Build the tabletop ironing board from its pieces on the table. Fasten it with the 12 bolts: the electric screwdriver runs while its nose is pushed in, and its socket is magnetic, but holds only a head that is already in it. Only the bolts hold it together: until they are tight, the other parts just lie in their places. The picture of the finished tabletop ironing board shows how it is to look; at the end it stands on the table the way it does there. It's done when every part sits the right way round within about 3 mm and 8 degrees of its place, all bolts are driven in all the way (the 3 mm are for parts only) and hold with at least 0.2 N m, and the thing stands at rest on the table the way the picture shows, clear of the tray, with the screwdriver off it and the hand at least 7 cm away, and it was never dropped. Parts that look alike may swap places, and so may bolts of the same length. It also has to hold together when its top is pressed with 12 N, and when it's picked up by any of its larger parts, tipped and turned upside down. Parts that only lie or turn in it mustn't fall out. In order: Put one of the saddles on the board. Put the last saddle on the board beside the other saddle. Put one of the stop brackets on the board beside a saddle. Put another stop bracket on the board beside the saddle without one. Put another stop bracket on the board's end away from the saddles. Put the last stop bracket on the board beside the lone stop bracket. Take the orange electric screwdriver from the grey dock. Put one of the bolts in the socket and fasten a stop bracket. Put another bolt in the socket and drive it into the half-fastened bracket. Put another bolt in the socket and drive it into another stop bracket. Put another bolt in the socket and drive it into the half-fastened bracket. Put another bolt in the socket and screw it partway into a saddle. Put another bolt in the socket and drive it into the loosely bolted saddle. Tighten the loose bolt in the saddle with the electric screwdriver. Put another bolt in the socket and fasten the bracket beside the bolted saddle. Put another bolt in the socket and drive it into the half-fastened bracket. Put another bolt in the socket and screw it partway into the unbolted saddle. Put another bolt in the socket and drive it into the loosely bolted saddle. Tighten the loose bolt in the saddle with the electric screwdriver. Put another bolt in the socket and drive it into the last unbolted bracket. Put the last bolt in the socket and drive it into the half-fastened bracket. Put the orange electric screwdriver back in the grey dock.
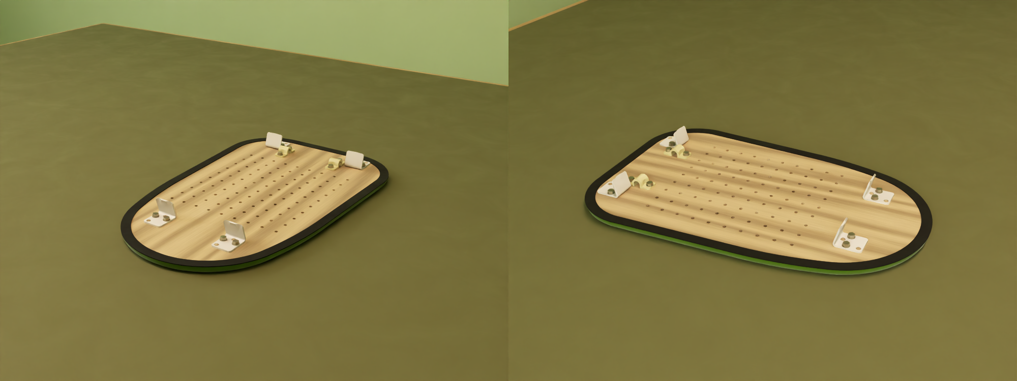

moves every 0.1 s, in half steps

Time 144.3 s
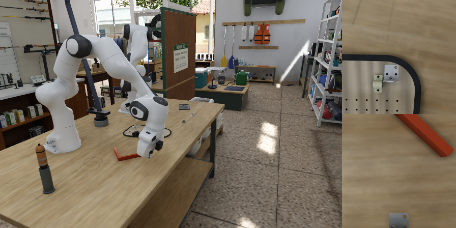C518 R470637504477597511542500591020e402511537 L444635627476597506526500596033e441494691

R459484597 L604478512501488502500
R460488602501496502500 L607486517502486499500
R460486602 L604488521502486499500
R458488598500496500500 L606488524500484500500
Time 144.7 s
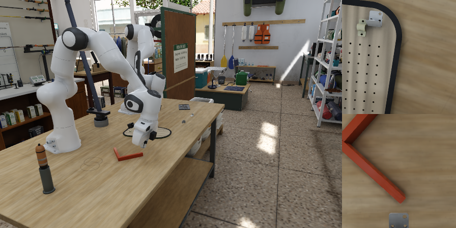C518 R461634525477597510541500591020e394502545 L467631631475597504517500599033e444493695

R456490599502496499500 L605490529500482500500
R454490600 L603492538502480499500
R455490598501496502500 L598494542502478499500
R452492597 L599498547500476500500
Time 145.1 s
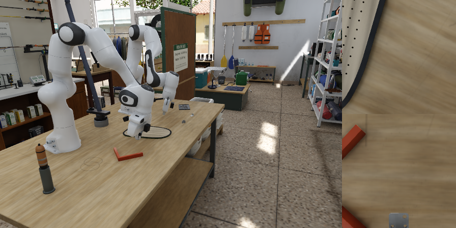C518 R451632546477597510538500593020e385496551 L489630639474597501501499600033e450494699

R452494597502496499500 L596500551500474500500
R450496598502494499500 L595500556501472497500
R449496596 L591500558501472497500
R448498595501496502500 L586502561500470500500
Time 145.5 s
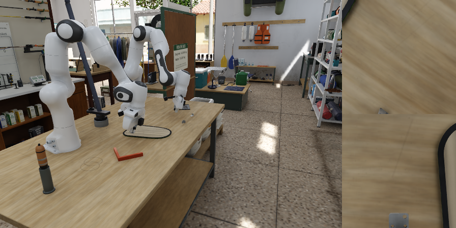C518 R440631567477597509535500594020e378493557 L509630651475597496481499598033e456496703

R451502595501494502500 L582504566500468500500
R452506597 L579506572502468499500
R455508598502496499500 L576508576502466499500
R458510596502494499500 L572508581500464500500
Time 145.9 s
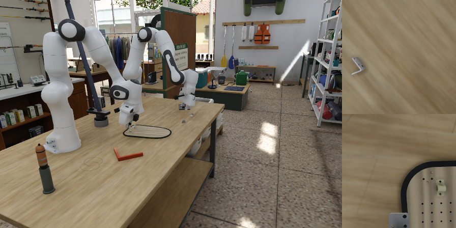C518 R432633585477597509533499595020e374491563 L524631665476597491460499592033e462498707

R466518585 L568512581499464498500e530512531
R474528563503496501500 L561516578501464497500
R484534540 L552522567502470499500
R492536518 L540532549500478500500
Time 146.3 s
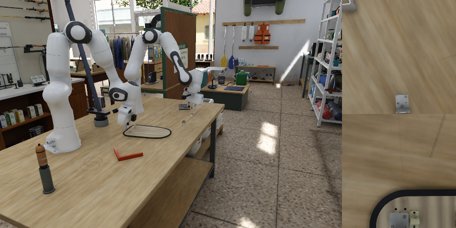C518 R425639600476597509530499595020e378493567 L538635683479597485437499577033e469501712

R499530505 L525540532500486500500
R500516500 L510538513
L502528503
L499514498
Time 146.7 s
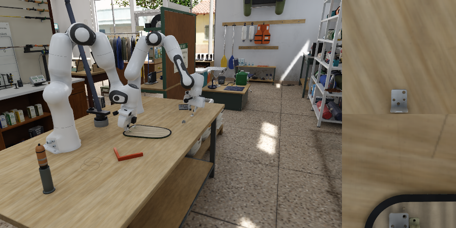C518 R425642600476597509530498596020e382495568 L540642686480597484433499574033e475505713

hold
L500500500
hold
L500500500
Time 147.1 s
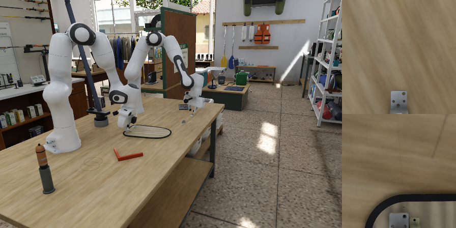C518 R425642600476597509530498595020e382495568 L540642685480597484433499575033e475506713

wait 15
R500502500
R502508499499500503500
R502514499
R500514500501500502500
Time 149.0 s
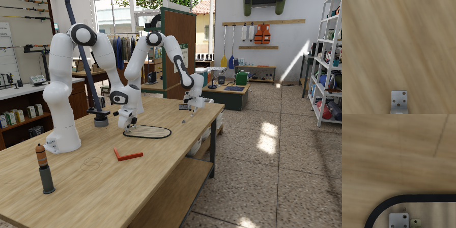C518 R426643600475596509530499595020e384496568 L540642685480597484433499575033e475506713

R500510500
R501506502
R500506500
hold
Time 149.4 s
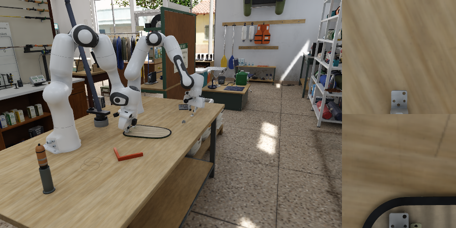C518 R426645600475596509530499596020e386497569 L540642685480597484433499575033e475506713

hold
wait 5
R501500502
R499502503
hold
